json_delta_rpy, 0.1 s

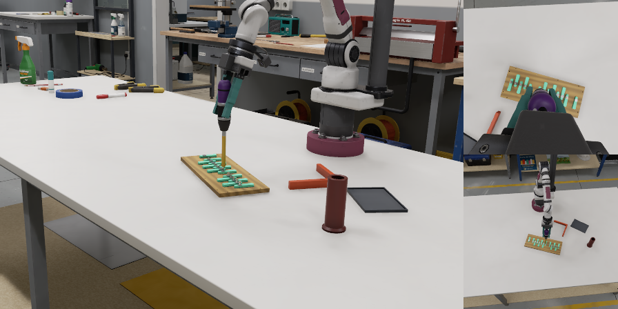R 452 -1 932, 33 -6 -94, -17 -99 0, 32. Camera 1346 1030 1213, -64 -71 -27, -75 66 2

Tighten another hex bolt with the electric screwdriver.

{"arm": {"position": {"x": -1.1, "y": -0.9, "z": 0.0}, "grip": 0.33}}
